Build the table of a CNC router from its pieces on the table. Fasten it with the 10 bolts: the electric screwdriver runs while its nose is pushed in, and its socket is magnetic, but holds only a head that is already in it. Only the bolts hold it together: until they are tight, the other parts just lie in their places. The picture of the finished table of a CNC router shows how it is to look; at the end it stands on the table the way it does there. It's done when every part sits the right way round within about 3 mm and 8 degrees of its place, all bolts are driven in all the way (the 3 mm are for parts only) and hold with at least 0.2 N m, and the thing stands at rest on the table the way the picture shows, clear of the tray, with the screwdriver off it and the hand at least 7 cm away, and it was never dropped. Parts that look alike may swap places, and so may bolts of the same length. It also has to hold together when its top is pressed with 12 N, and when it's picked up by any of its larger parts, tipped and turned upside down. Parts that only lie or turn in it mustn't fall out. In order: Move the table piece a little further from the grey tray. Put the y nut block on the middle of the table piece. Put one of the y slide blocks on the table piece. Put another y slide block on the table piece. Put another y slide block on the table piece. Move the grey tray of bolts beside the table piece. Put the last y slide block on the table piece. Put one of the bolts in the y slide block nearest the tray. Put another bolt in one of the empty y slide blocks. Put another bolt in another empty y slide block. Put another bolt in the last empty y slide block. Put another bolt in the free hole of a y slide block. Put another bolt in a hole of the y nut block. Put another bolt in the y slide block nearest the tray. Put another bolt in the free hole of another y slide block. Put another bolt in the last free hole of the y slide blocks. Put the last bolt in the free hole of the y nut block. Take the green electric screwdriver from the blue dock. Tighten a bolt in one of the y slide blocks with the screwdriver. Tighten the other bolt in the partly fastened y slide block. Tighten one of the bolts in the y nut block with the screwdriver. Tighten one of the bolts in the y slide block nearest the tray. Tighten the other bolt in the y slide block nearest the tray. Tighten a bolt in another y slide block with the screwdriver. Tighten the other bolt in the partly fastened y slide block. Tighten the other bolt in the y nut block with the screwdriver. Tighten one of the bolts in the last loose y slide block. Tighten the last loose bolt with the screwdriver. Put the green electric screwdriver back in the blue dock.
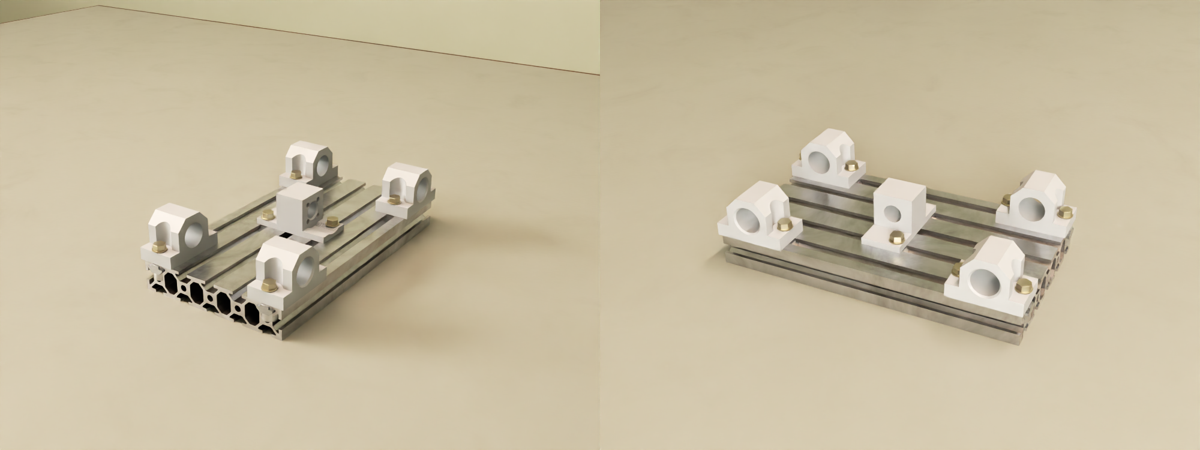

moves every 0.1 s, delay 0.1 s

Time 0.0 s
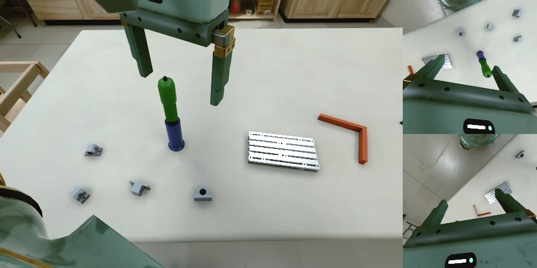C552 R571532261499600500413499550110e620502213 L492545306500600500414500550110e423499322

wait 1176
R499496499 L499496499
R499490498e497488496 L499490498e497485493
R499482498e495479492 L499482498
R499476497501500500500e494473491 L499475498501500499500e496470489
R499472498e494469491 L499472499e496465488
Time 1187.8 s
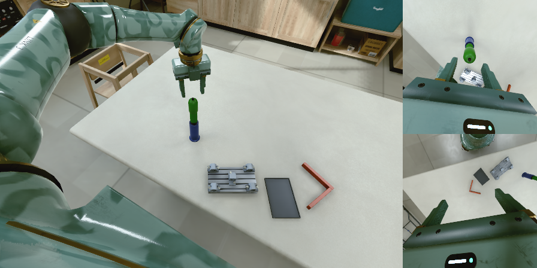C552 R581538281500600501413499550110e618500220 L493618385500600500596500526056e438542340

L498524499
L499525500
L501526501
L502524501
L501520500
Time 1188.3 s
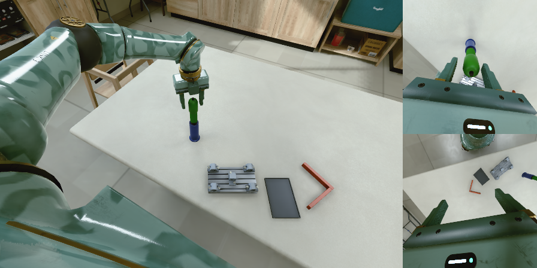C552 R581538281500600501413499550110e618500220 L492632385500600500596500526056e441550340

L501514499
L500506499
hold
hold
L500499500500500500460
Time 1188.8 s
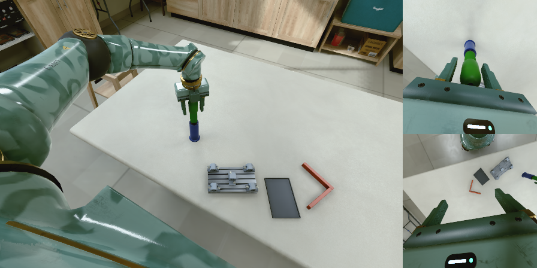C552 R581538281500600501413499550110e618500220 L492638385500600500596500526056e443554339

L500499500500500500460
L500499500500500500460
L499500500500500500490
L499500500500500500490
L499500499500500500490
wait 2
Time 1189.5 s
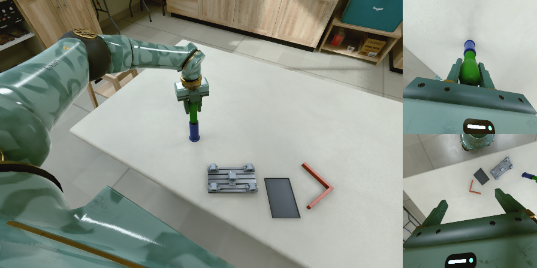C552 R581539281499600501413499550110e618500221 L492638385501600500596500526036e443554339

hold
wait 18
R500500499500500500460 L500498500
R500500499500500500460 L500491500
R499499500500500500460 L500482500
R499499499500500500462 L501473501
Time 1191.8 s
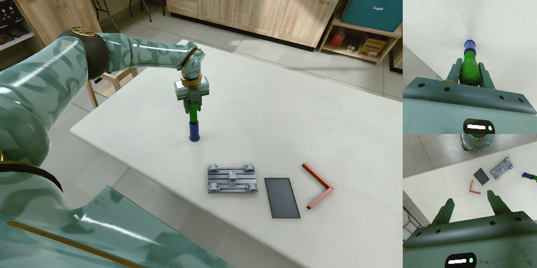C552 R581536284499600501413499550068e618498223 L492634387500600500596500527036e442551341

L501469501
L502467500
L502468499
L501468498
L500468495
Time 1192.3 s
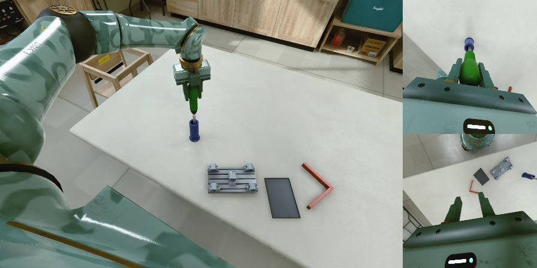C552 R581536284499600500413499550039e618498223 L492617388500600500596500527036e439542342

L503469486500502500500
L508473476500505500500
L512485464500507500500
L514497456500508500500
L514506453499509500500
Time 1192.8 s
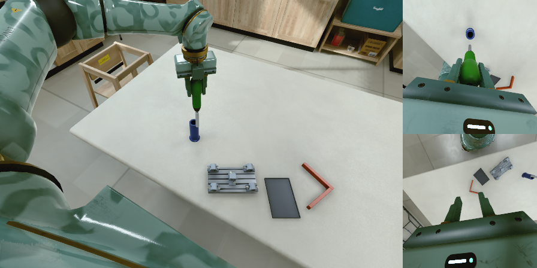C552 R581539281499600500413499550039e618500220 L497608372500600501598500518036e434536340

L512512455499509500500
L513516459499509500500e505505501
L513517465499508500500
L510517476500506500500
L504514488500504500500
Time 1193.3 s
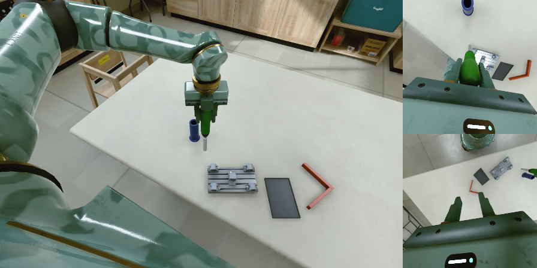C552 R581539281499600500413499550039e618500220 L504616351500600500600500503036e435539340

L500507496
L499502499
hold
hold
hold
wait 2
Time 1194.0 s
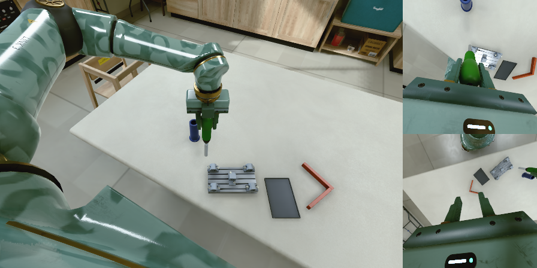C552 R581539281499600500413499550039e618500220 L505619349500600500600500500036e436541340

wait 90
R494499502501499502500
R486499507502498506500
R477501512503498512500
R468505515504498517500
R464513516505499521500
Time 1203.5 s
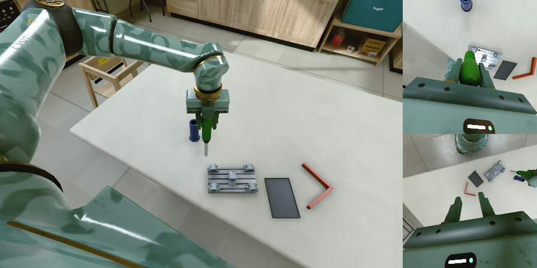C552 R574539285487599504413486547039e619505225 L505619349500600500600500500036e436541340

R465524515505501524500
R468531512505504526500
R473535509504507527500
R477536507503509527500
R479538507502511527500
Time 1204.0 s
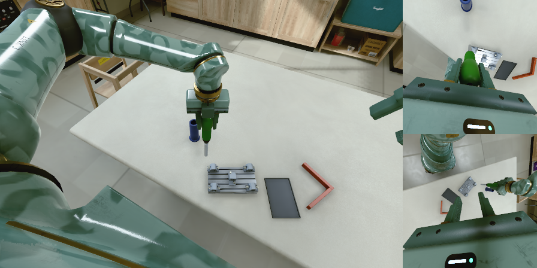C552 R558550295450585512428451548039e625522230 L504617352500600500600500501036e435539342

R482537507501514526500
R485536508500515525500
R486536508498516524500
R487535507497517523500e498538479
R489534506496519523500
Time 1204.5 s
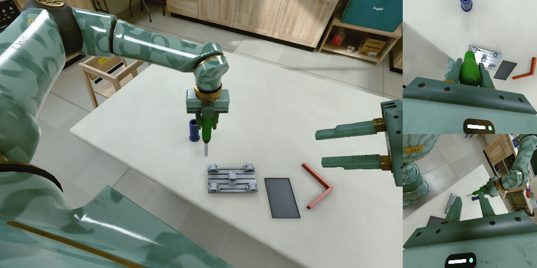C552 R548572297421554529472426561039e628550218 L505619349500600500600500500036e436541340

R491533506495520522500
R493534507494520521500
R493538508494521520500
R494539507493521519500
R494538506492522518500
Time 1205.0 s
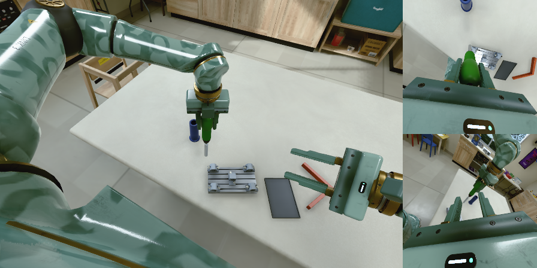C552 R543593302422523558531434568039e622574207 L505619349500600500600500500036e436541340

R494538506491522517500
R495539505489523516500
R497539506489523515500
R498540507488524514500
R498541506487524512500
